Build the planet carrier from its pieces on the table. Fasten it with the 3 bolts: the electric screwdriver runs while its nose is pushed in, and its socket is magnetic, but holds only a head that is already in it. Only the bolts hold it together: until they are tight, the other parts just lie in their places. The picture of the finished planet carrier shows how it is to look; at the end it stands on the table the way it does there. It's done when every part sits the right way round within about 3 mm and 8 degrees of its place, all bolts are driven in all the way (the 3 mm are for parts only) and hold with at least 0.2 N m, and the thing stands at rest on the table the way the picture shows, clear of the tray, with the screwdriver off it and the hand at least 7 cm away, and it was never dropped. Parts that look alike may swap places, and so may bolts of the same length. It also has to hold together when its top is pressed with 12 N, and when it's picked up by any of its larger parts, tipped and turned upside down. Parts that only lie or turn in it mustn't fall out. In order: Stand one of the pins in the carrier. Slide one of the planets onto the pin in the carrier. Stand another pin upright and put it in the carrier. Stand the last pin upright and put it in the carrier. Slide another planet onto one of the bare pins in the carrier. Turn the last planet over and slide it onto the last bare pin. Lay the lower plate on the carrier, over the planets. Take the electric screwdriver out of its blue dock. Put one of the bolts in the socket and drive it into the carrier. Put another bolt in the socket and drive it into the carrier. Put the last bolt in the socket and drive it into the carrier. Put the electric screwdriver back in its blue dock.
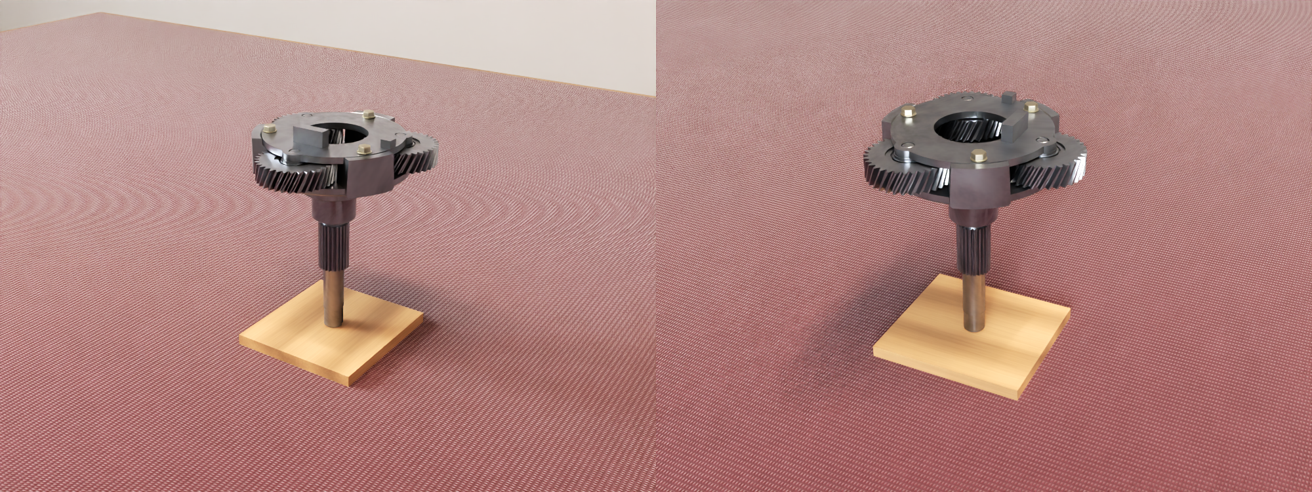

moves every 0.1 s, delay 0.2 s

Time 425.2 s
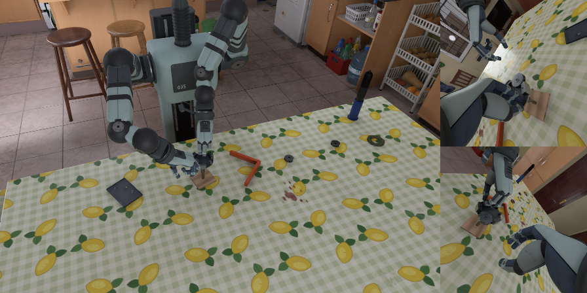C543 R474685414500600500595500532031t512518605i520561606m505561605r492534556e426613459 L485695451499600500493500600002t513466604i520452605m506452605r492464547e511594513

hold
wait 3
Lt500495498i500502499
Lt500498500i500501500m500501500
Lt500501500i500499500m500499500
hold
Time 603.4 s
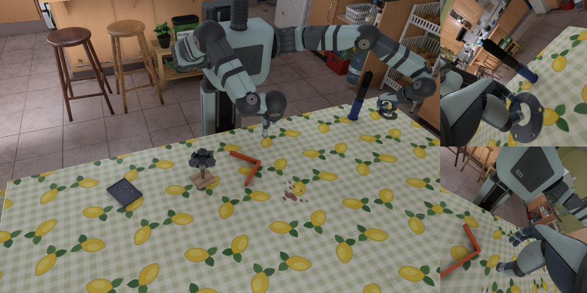C543 R539667449500600502519498598045t512510605i520567605m506567605r492534555e492595463 L664688505498600503555504416000t515469591i516454591m506462553r492464547e629618520

hold
hold
hold
hold
hold
hold
Lt501493496
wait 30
B500498500
B498492500
B495481500
B491469500
B488459499
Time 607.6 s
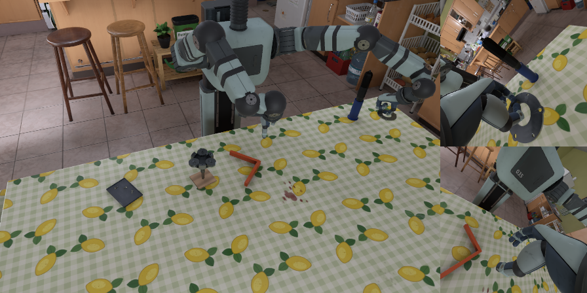C543 R536667449499600502519498598045t512510605i520567605m506567605r492534555e488594462 L662689505497600503555504416000t515469591i516454591m506462553r492464547e625617520

B486451499
B485444499
B484439499
B483436499
B483436499
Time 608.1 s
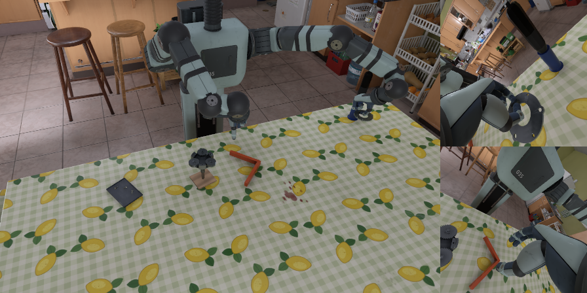C543 R507667446500600502520498598045t512510605i520567605m506567605r492534555e460594460 L632688501498600503554504416000t515469591i516454591m506462553r492464547e597617517

B483437499
B484441499
B485447499
B488455499
B490464500
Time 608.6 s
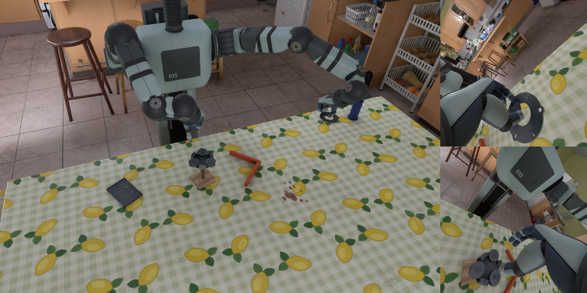C543 R473667443500600502520498598045t512510605i520567605m506567605r492534555e426595457 L598688498498600503554503416000t515469591i516454591m506462553r492464547e564618513

B493474500
L501500501 B496486500
hold
hold
hold
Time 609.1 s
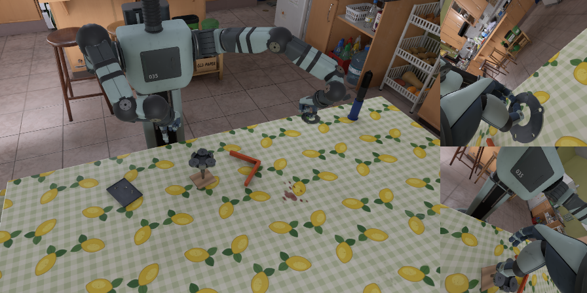C543 R460667442500600502520498598045t512510605i520567605m506567605r492534555e414595455 L586688496498600503554503416000t515469591i516454591m506462553r492464547e551618512

hold
hold
hold
hold
hold
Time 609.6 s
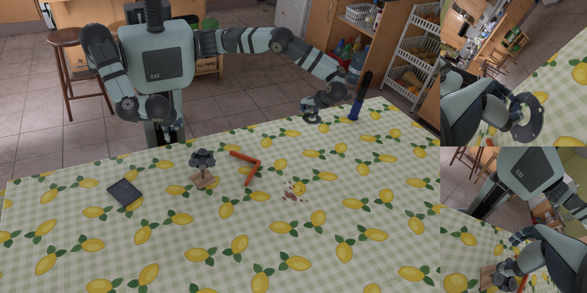C543 R461667442500600502520498598045t512510605i520567605m506567605r492534555e414595456 L586688496498600503554503416000t515469591i516454591m506462553r492464547e552618512

hold
hold
hold
hold
hold
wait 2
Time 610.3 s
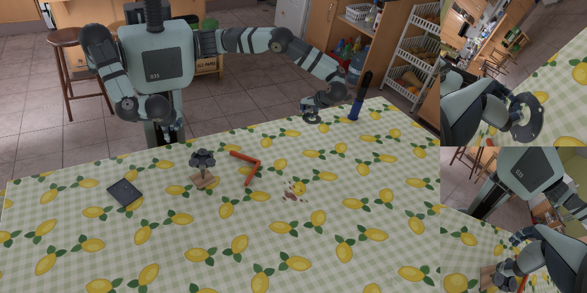C543 R461667442500600502520498598045t512510605i520567605m506567605r492534555e414595456 L587688496498600503554503416000t515469591i516454591m506462553r492464547e552618512

L494499499500498500500
L488499496500496500500
L478498491500492500500
L468497486500487500500
L460496482499484500500
L456496479499482500500
L454497479500481500500
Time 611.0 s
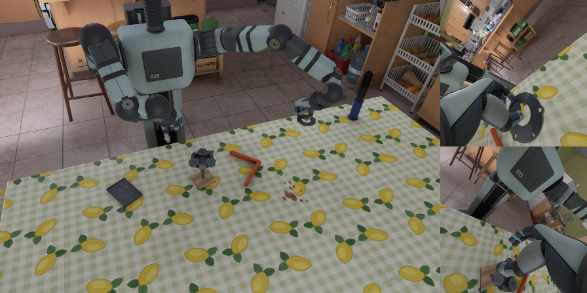C543 R461667442500600502520498598045t512510605i520567605m506567605r492534555e414595456 L577688491497600503566504425000t515469591i516454591m506462553r492464547e548611510

L455497479500481500500
L455497479499482500500
L454497478499482500500i501505498
L454497478500481500500
L454496478499481500500
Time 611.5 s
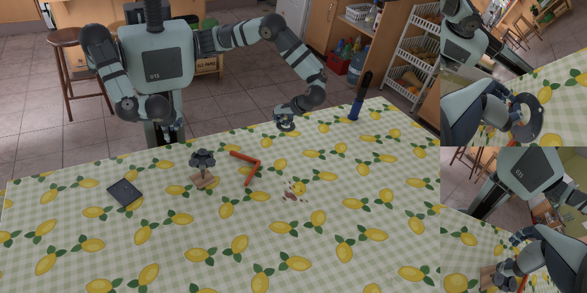C543 R461667442500600502520498598045t512510605i520567605m506567605r492534555e414595456 L553687479497600501588503452000t515469591i516454591m506462553r492464547e540602506

L455497479499481501500t501492495
L457497479499481501500
L457496479500481500500
L456495478500481500500
L455496477499482500500
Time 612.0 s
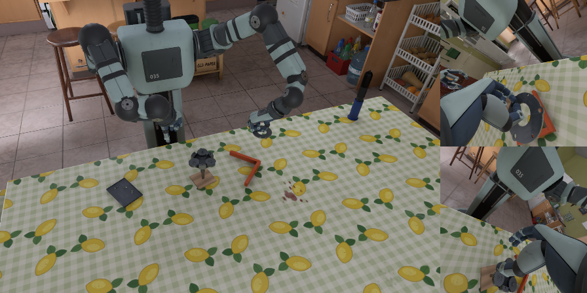C543 R461667442500600502520498598045t512510605i520567605m506567605r492534555e414595456 L530686466496600500599504485000t515469591i516454591m506462553r492464547e531594505

L454498478499482500500
L455498478499481500500
L457497478499481500500
L457496479499481500500e484494496
L456496479499481500500
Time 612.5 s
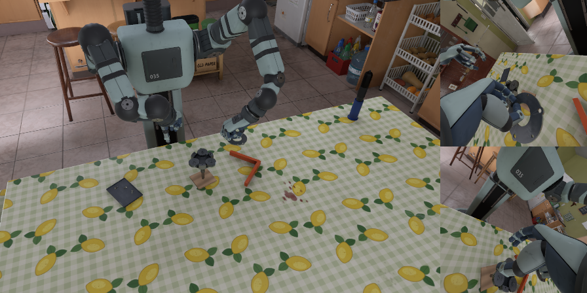C543 R461667442500600502520498598045t512510605i520567605m506567605r492534555e414595456 L506684453496600498598504520000t515469591i516454591m506462553r492464547e522588502

L458498479499482500500
L461501479499484500500
L470506484500488500500
L480511490500492500500
L489511496499495500500
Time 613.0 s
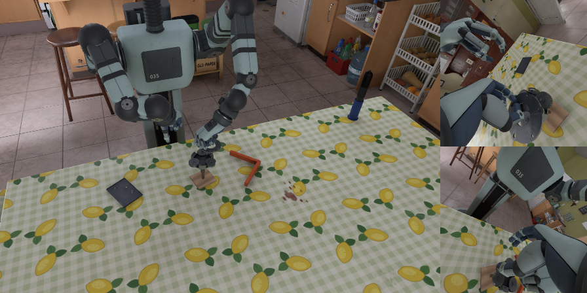C543 R461667442500600502520498598045t512510605i520567605m506567605r492534555e414595456 L485684441497600497586504550000t515468591i516454591m506462553r492464547e511587498

L496509500
L500505502
hold
hold
hold
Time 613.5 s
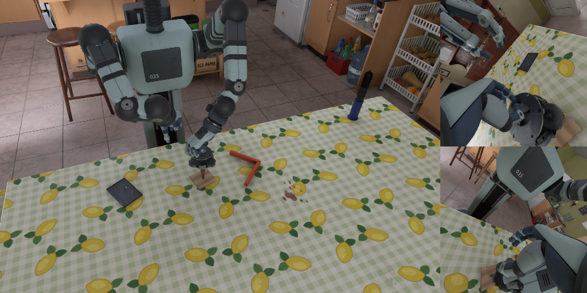C543 R461667442500600502520498598045t512510605i520567605m506567605r492534555e414595456 L481689439497600497583504555000t515468591i516454591m506462553r492464547e509589496

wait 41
Lt501493496
hold
hold
hold
hold
hold
hold
hold
hold
hold
hold
hold
hold
hold
hold
hold
hold
hold
hold
hold
hold
hold
hold
hold
hold
hold
hold
hold
hold
hold
hold
hold
hold
hold
hold
hold
L499500501500500501500
L500503502499500502500
L501505502497500503500
L501507502497500503500
L500507502498501503500
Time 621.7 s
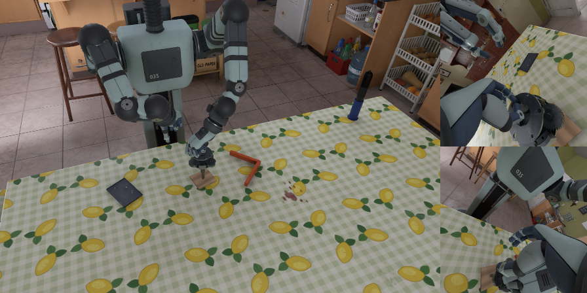C543 R461667442500600502520498598045t512510605i520567605m506567605r492534555e414595456 L481690440495600495583506555000t515469591i516454591m506462553r492464547e511590495

L500506501
L500504500
L499502500
L499502501500499500500
L500501502500495500500
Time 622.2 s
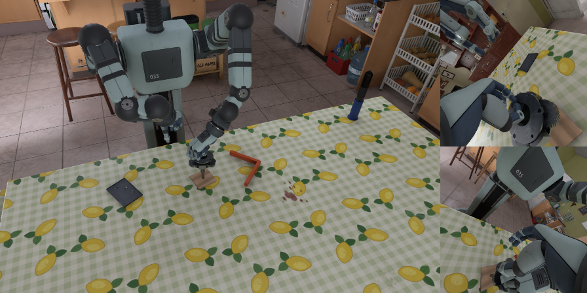C543 R461667442500600502520498598045t512510605i520567605m506567605r492534555e414595456 L481693439492599493583511554000t515469591i516454591m506462553r492464547e513593494

L501500502500494500500
L501499502500498500500
L500499502500503500500
L500499501500508500500
L500499501500509500500
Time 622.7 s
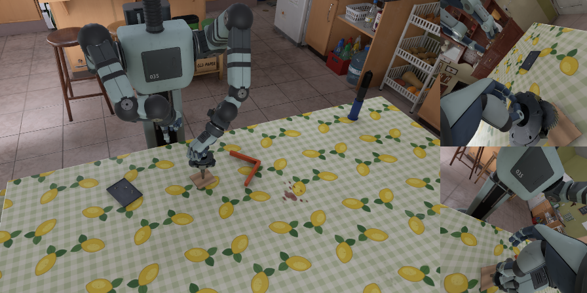C543 R461667442500600502520498598045t512510605i520567605m506567605r492534555e414595456 L481694440492599493581511558000t515468591i516454591m506462553r492464547e513593494

hold
L499499500
L499499500500495500500
L498499501500491500500
L498499501499492500500
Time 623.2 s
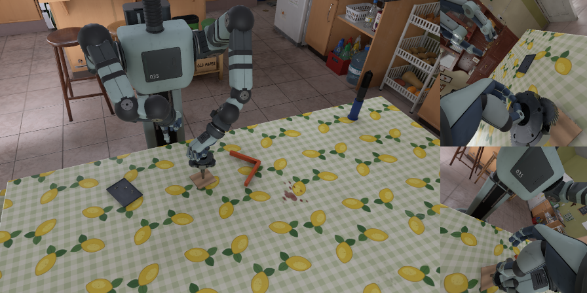C543 R461667442500600502520498598045t512510605i520567605m506567605r492534555e414595456 L481694439492599494585511551000t515468591i516454591m506462553r492464547e514594493

L499499501
L500499502500502500500
L501499502500506500500
L501499501500508499500
L500499501500508499500
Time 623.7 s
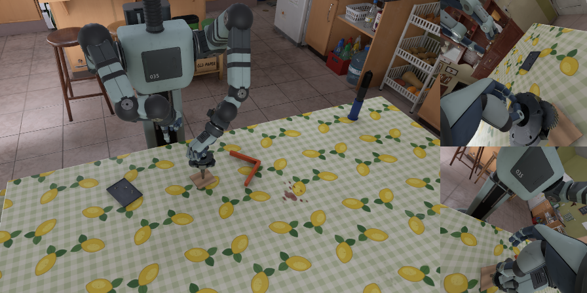C543 R461667442500600502520498598045t512510605i520567605m506567605r492534555e414595456 L481694440492599493582511556000t515468591i516454591m506462553r492464547e514593494

L500499502500503500500
L500499501500496500500
L500499501500492500500
L500500501500491500500
L499499501500494500500
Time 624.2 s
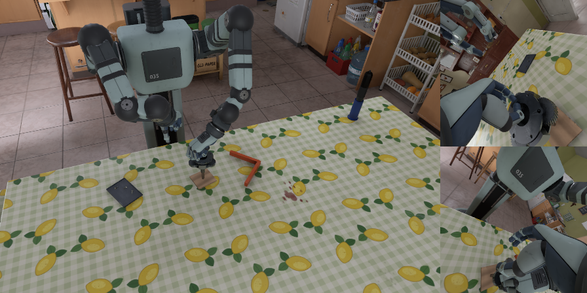C543 R461667442500600502520498598045t512510605i520567605m506567605r492534555e414595456 L481694439492599493584510554000t515468591i516454591m506462553r492464547e513593494

L499499500500499500500
L499499500500506500500
L499500500500509500500
L499500501500508500500
hold
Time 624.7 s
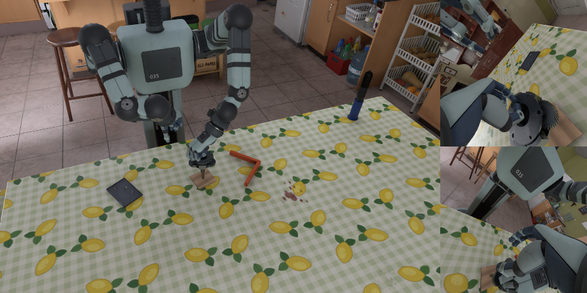C543 R461667442500600502520498598045t512510605i520567605m506567605r492534555e414595456 L481694439492599493583510554000t515468591i516454591m506462553r492464547e513594493

L500499501500498500500
L500499502500495500500
L500499502499496500500
L500499501
hold
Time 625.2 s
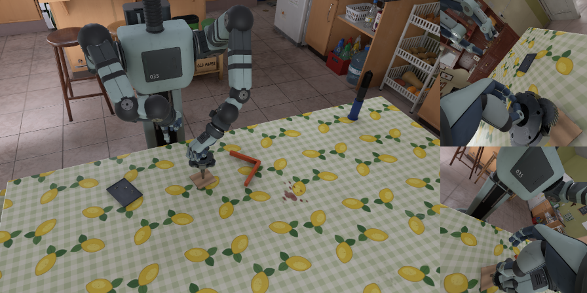C543 R461667442500600502520498598045t512510605i520567605m506567605r492534555e414595456 L481694440492599493584510554000t515468591i516454591m506462553r492464547e513593494

hold
hold
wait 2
L500500501
hold
L500500502
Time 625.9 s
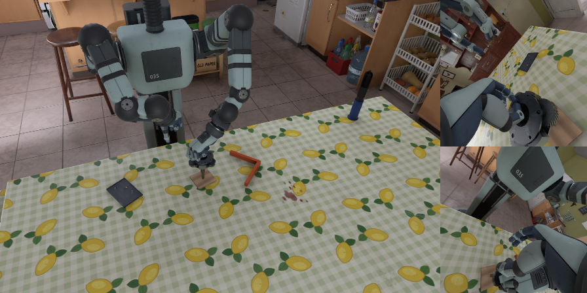C543 R461667442500600502520498598045t512510605i520567605m506567605r492534555e414595456 L481694439492599493583511554000t515468591i516454591m506462553r492464547e513593494

L499500502
hold
hold
L499500500
hold
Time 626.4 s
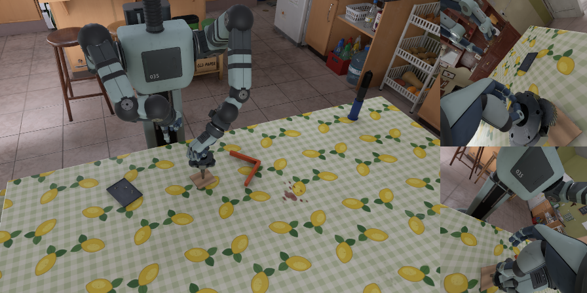C543 R461667442500600502520498598045t512510605i520567605m506567605r492534555e414595456 L481694440492599493583511555000t515468591i516454591m506462553r492464547e513593493

hold
hold
L500500500
L501500501
hold
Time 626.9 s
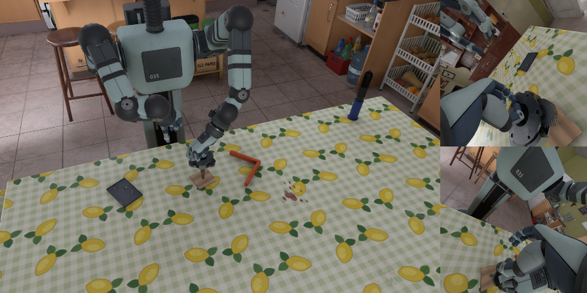C543 R461667442500600502520498598045t512510605i520567605m506567605r492534555e414595456 L481694439492599493583511554000t515468591i516454591m506462553r492464547e513594493

hold
L499500502
hold
hold
L499499501
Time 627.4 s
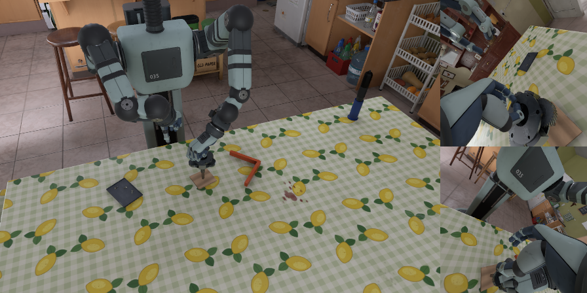C543 R461667442500600502520498598045t512510605i520567605m506567605r492534555e414595456 L481695440492599493583511555000t515468591i516454591m506462553r492464547e514594493

hold
hold
L500500500500500500500
hold
hold
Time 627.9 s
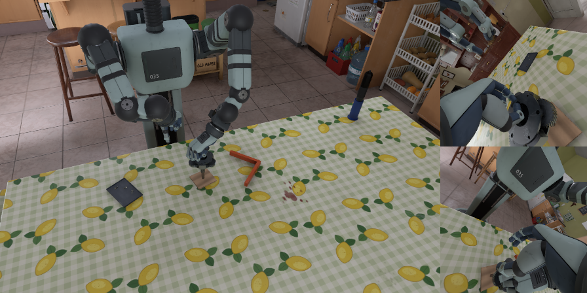C543 R461667442500600502520498598045t512510605i520567605m506567605r492534555e414595456 L481695440492599493583511554000t515468591i516454591m506462553r492464547e513594493

hold
Li501506497
hold
hold
hold
hold
hold
hold
hold
hold
hold
hold
hold
hold
hold
Lt501493497
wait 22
Li501506496
hold
hold
hold
hold
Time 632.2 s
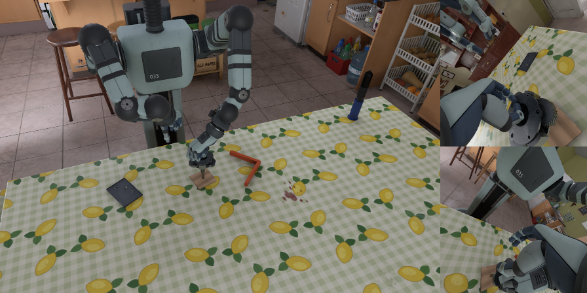C543 R461667442500600502520498598045t512510605i520567605m506567605r492534555e414595456 L481695440492599493583510555000t515468591i516454591m506462553r492464547e513594493

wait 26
Lt501494497
hold
L499499501
hold
hold
L500499501500499501500
L500499501499498502500
L500498501498497502500
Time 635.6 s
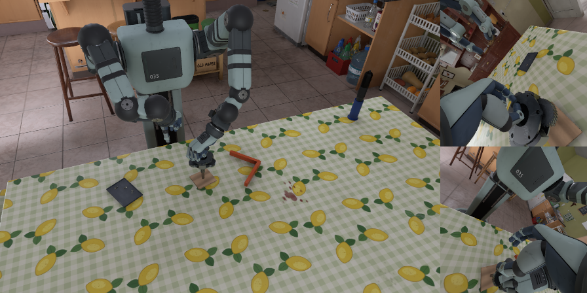C543 R461667442500600502520498598045t512510605i520567605m506567605r492534555e414595456 L481694440492599493583511555000t515468591i516454591m506462553r492464547e514594493

L500497501497496503500
L500497501498496504500
L500498502498497503500
L500499501
L499501501499499501500
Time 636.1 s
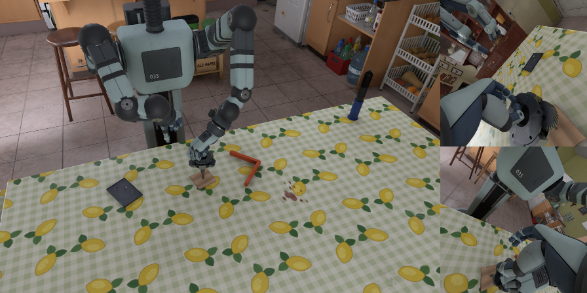C543 R461667442500600502520498598045t512510605i520567605m506567605r492534555e414595456 L481693439487598489578517560000t515468591i516454591m506462553r492464547e517594495

L500502501500497501500
L500501501500494500500
L501500502t502494497
L501499502500501500500
L500500502500506500500
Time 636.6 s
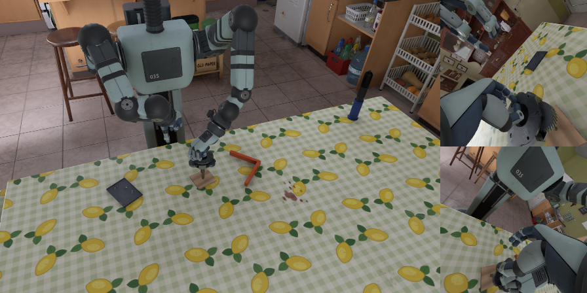C543 R461667442500600502520498598045t512510605i520567605m506567605r492534555e414595456 L481694439487598487575518564000t514468591i516454591m506462553r492464547e517594495

L500500501500509500500
L500499501500507500500
L499498500
L498499501500498500500
L498499501500493500500
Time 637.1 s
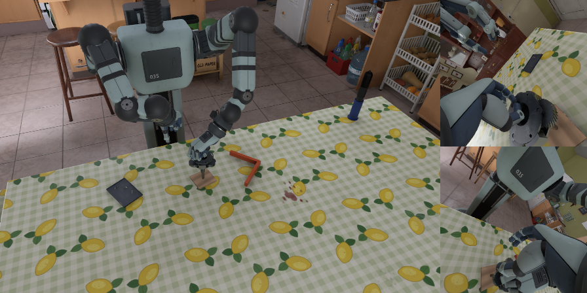C543 R461667442500600502520498598045t512510605i520567605m506567605r492534555e414595456 L482694439486598489581518556000t515468591i516454591m506462553r492464547e517595494

L498499501499492500500
L499499501499493500500
L499499501500498500500
L500499501500504500500
L500500501500508500500
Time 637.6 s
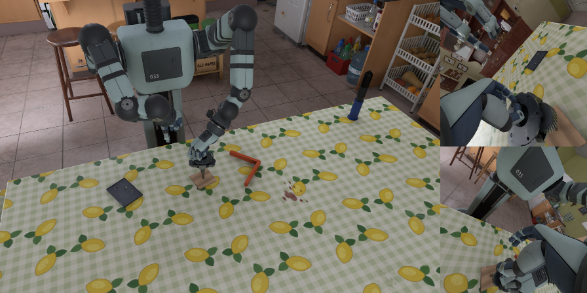C543 R461667442500600502520498598045t512510605i520567605m506567605r492534555e414595456 L481694439487598487575518564000t515469591i516454591m506462553r492464547e517594495

L501500501500509500500
hold
L501499501500500500500
L500499502500494500500
L499499502500491500500
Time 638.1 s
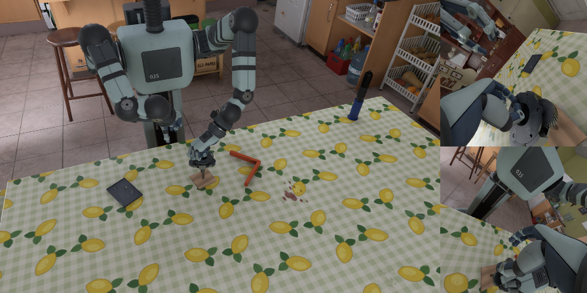C543 R461667442500600502520498598045t512510605i520567605m506567605r492534555e414595456 L482694439486598489581518556000t515468591i516454591m506462553r492464547e517595494

L499499501500492500500
L499500500t501494497
L498500500499502500500
L498499500499507500500
L499499500500509500500
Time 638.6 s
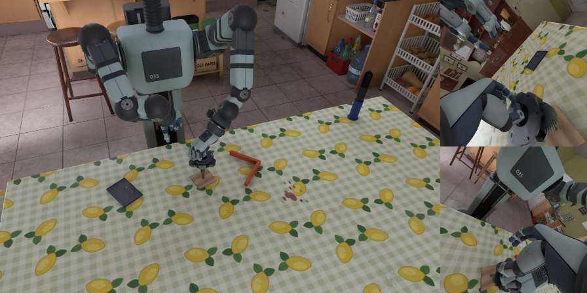C543 R461667442500600502520498598045t512510605i520567605m506567605r492534555e414595456 L481694439487598487576518563000t515468591i516454591m506462553r492464547e517594495

L500499500500507500500
L500499501500502500500
L500499502500496500500
L500499502500494500500
hold
